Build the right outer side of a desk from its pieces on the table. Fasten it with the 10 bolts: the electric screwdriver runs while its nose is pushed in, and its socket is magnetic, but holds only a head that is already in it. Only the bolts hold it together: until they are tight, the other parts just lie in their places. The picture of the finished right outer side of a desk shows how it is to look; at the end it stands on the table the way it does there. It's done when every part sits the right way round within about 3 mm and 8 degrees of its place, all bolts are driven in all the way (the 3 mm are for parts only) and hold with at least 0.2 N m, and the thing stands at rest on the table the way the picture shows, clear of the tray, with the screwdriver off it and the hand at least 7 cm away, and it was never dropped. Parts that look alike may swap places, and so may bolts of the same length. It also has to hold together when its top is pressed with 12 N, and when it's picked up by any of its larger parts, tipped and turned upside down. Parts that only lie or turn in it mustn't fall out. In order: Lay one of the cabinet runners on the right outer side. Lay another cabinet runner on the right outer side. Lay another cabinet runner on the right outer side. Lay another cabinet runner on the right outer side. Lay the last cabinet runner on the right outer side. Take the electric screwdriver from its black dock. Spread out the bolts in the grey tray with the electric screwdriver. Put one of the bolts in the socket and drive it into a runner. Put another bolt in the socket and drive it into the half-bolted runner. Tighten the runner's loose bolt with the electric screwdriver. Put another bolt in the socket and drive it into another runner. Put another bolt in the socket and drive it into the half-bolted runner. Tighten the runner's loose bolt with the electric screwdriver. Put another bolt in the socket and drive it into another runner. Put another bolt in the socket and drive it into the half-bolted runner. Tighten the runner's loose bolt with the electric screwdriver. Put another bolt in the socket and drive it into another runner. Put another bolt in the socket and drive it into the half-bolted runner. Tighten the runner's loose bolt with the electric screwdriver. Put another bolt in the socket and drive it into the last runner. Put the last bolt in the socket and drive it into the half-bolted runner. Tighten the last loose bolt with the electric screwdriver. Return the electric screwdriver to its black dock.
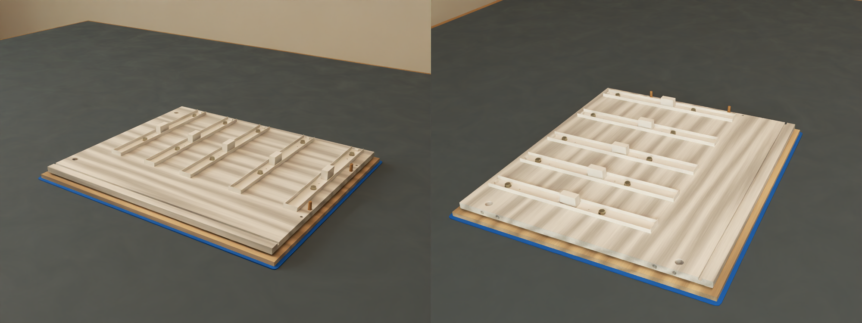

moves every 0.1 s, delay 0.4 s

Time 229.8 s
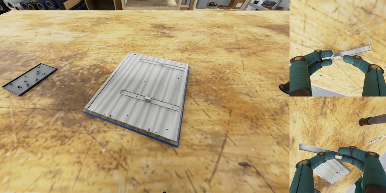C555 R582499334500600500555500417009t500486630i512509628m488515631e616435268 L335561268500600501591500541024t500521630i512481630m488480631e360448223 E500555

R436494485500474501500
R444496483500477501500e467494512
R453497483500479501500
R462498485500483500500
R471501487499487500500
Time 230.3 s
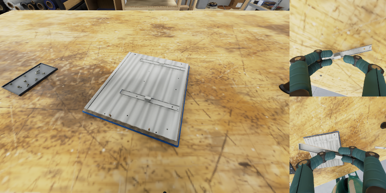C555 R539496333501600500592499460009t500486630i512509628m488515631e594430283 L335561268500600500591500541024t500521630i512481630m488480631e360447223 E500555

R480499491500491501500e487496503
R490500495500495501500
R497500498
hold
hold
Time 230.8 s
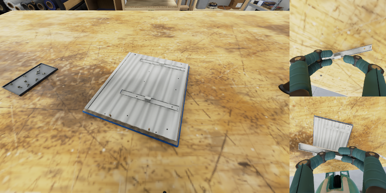C555 R515495324501600500600499494009t500486630i512509628m488515631e580429289 L335561268500600500591500541024t500521630i512481630m488480631e360448223 E500555

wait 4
R500501500
R500504500
R500511500
R501525500
R501538501
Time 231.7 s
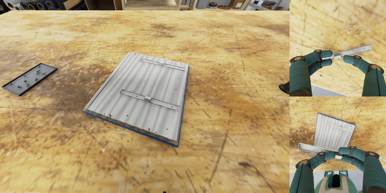C555 R512494323501600500600499499009t500486630i512509628m488515631e578428289 L335560268500600500591500541024t500521630i512481630m488480631e360448223 E500555

R500547501
R499552501m500493497
R500554501
R501555502
R501555501e493527505
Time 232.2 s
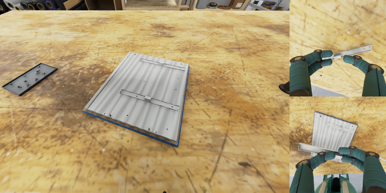C555 R513507323501600500600499498009t500486630i512509628m488515631e578433290 L335561268500600500591500541024t500521630i512481630m488480631e360448223 E500555

R500555499t500504497
R500550497
R500547496
R499536499
R500526501
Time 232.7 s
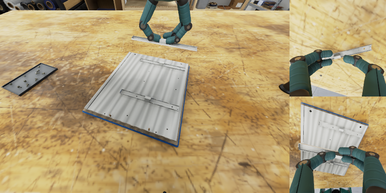C555 R513536324501600500600499498009t500487630i512509628m488515631e575448294 L335560268500600500591500541024t500521630i512481630m488480631e360448223 E500555

R500517502
R500513500
R500508500
R501504500
hold
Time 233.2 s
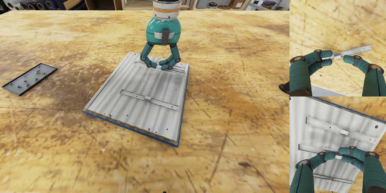C555 R513556323501600500600499498009t500486630i512509628m488515631e572462295 L335561268500600500591500541024t500521630i512481630m488480631e360448223 E500555

hold
hold
hold
hold
hold
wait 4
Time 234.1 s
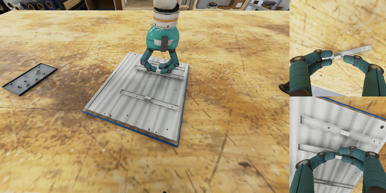C555 R513559323500600500600500498009t500486630i512509628m488515631e571464295 L335561268500600500591500541024t500521630i512481630m488480631e360448223 E500555

hold
hold
hold
hold
hold
hold
hold
hold
hold
Rm500492496
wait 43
R500500500500500499500
hold
R500501501
R500502500500501499500
R500502499
R500502499500501499500
hold
R500501500
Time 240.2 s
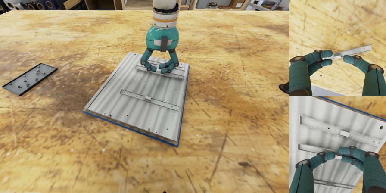C555 R513559323501600500600499498009t500486630i512509628m488515631e571464295 L335561268500600500591500541024t500521630i512481630m488480631e360448223 E500555

L500502500
R499501500 L500506500
R499501500 L500509499
R500501501t500504498m500493497 L500509499
Rt500502499m500497499 L500508500
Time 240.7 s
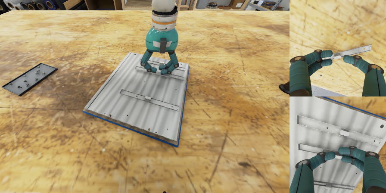C555 R513560323503600500600497497009t500486630i512509628m488515631e570465295 L335561268500600500591500541024t500521630i512481630m488480631e360448223 E500555

Rt500499500m500501500 L500506500
R500499500t500497500i500503500m500503500
R500498500t500494500i500507500m500506500 L500502500t500498500i500501500m500502500
R500496500t500494500i500508501m500504500 Lt500495500i500505500m500505500
R500494500i500507502
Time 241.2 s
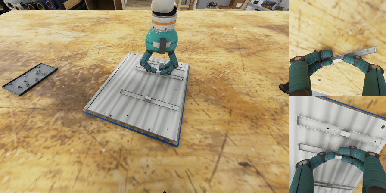C555 R513561323503600500600497497009t500486630i512509628m488515631e570465295 L335565267500600500591500541024t500521630i512481630m488480631e360450224 E500555

R500492500 Lt500496500i500505500m500505500
R499492499 L500501500t500497500i500505500m500505500
R499495499 Lt500497500i500505500m500500501
R500498500 L500501500t500501500i500499500m500501500
Lt500499498i500500499m500502498
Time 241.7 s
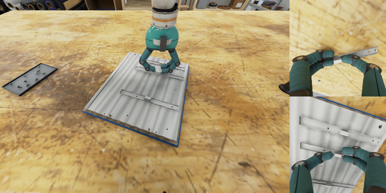C555 R513559323503600500600497497022t500480630i512518630m488519631e570464295 L334565267500600500591500541015t500517629i512485630m488484630e360451224 E500555

L500500500t500497498i500501499m500504498
L500498500t500496498i500502499
L500496500t500495498i500503499m500505499
L500495500i500503499
L499494500m500506498
L499495500m500507497
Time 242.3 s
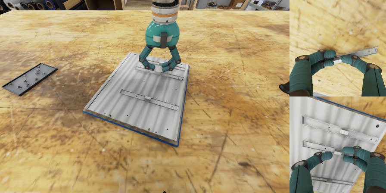C555 R513557323503600500600497497023t500479630i512519630m488519631e570463295 L334565267500600500591500541012t500516629i512488630m488486630e360451224 E500555

L500496500i500501500
R500500500 Lt500495498i500501500
hold
Li500501500m500507497
hold
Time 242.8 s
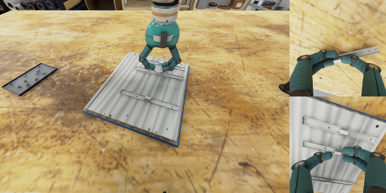C555 R513557323503600500600497497023t500479630i512519630m488519631e570463295 L334563267500600500591500541009t500515629i512491629m488486631e360449223 E500555

hold
hold
hold
L500499500
hold
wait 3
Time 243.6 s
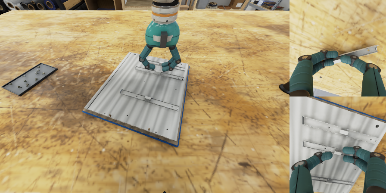C555 R513557323503600500600497497023t500479630i512519630m488519631e570463295 L334562267500600500591500541008t500514629i512493629m488486631e360449223 E500555

hold
hold
hold
hold
hold
hold
hold
Lt500496498
hold
hold
hold
hold
hold
Lm500508496
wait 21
Lt500496499
hold
Lt500496498
hold
hold
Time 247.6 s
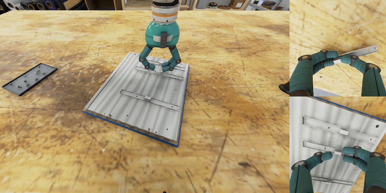C555 R513557323503600500600497497023t500479630i512519630m488519631e570463295 L334562267500600500591500541008t500514629i512493629m488486631e360449223 E500555

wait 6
R500497500 L500498500
R500494500 L501494500
R502488499 L502486501
R505482497 L504479501500501500500
R515484491500501500500 L513481501500503500500
R527492484500502500500 L523489501500505500500
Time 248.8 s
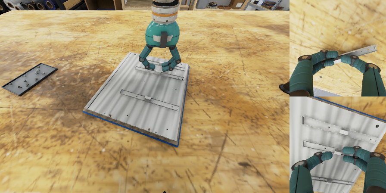C555 R513556323503600500600497497023t500479630i512519630m488519631e571462295 L334562267500600500591500541008t500515630i512493629m488487631e360448223 E500555

R537499478500503500500 L533496502500506500500
R543501475500503500500e540488487 L539498502500508500500
R546502472500503500500 L543497502499509499500
R546501470500503501500 L544496502500509499500
R546501469499504500500 L546497502500508500500
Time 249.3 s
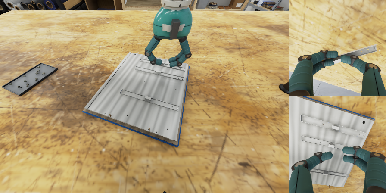C555 R519550319503600500600497495023t500479630i512519630m488519631e579457294 L340554268500600500593500537008t500515630i512493629m488487631e361441220 E500555

R545501471499504500500 L547498502500508500500
R545501472499503500500 L546499502500509500500
R546502471500503500500e537491469 L545501501500509499500
R545502471500503500500 L544501502499509499500
R543502471500503500500 L543500504499509500500
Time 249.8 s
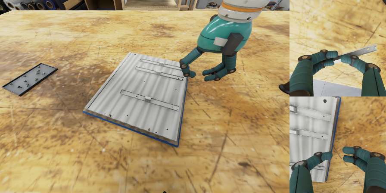C555 R543550304502600501599498489023t500479630i512519630m488519631e601451284 L363553269500600500597500523008t500515630i512493629m488487631e362438219 E500555

R543501472500503500500 L543500505500509500500
R545501471499503500500 L544501504500508500500
R546500471499503500500 L545501504500508500500
R547500472500504500500 L545501503500509500500
R547501473500504500500 L544500503500509499500
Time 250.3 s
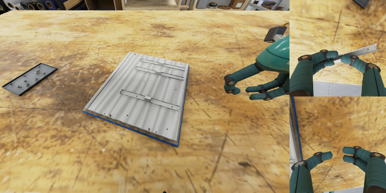C555 R567551289502600501599499483023t500479630i512519630m488519631e621447266 L387552270500600500600500506008t500515630i512493629m488487631e361442223 E500555

R547502473500503500500 L543500504500509499500e504528525
R547502474500503500500e509488453 L543499505500509500500
R546502475500503501500 L543499503500509500500
R542502478500503501500 L542496504500509500500
R537509476499503500500 L542501501499508500500e517530535
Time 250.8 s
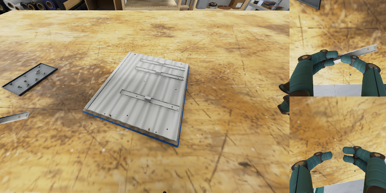C555 R592551274501600500597499477023t500479630i512519630m488519631e635443240 L410553272500600500600500490008t500515630i512493629m488487631e361455231 E500555

R526510485 L542498504500508500500
R514513492 L543498504500509500500
R505514497 L543497504500509500500
R502514498 L543497503500509500500
R500510499 L544497503500509500500
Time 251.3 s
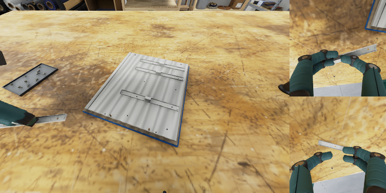C555 R615554261500600500596500472023t500479630i512519630m488519631e638438218 L433553274500600500597500474008t500515630i512493629m488487631e367472247 E500555

R500505500 L545498503500508500500
R500502500 L546498503500508500500
L547498503500509500500
L547500503500509500500
L546502503500509499500
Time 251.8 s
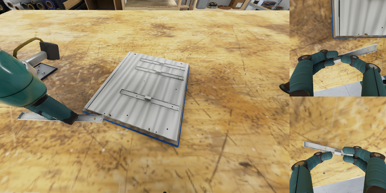C555 R619560258500600500596500471023t500479630i512519630m488519631e638439221 L456550275499600500591500458008t500515630i512493629m488487631e383485266 E500555

L544503503500509499500
L542503503500508500500
L535505503500507500500
L526508502500505500500
L515511500500503499500
